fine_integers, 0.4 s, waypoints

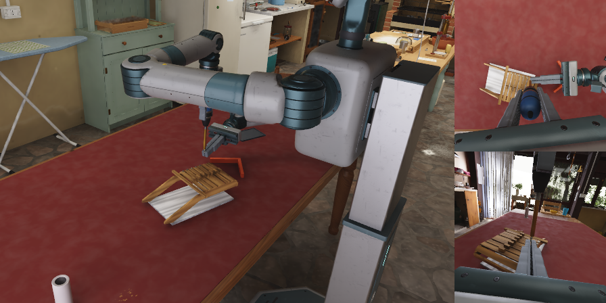R 522 -22 890, -8 98 -20, 100 8 0, 2. L 521 -10 1049, 1 1 -100, 12 -99 -1, 36. Camera -262 1065 1594, 48 -75 -46, -82 -56 6
52175,-2192,88980,-12914,-14007,-10452,172,52130,-986,104932,-31292,-1959,-230,3584

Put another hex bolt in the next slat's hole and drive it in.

52197,-2213,89080,-12914,-14004,-10452,0,52010,-1212,104672,-31283,-1967,-215,13
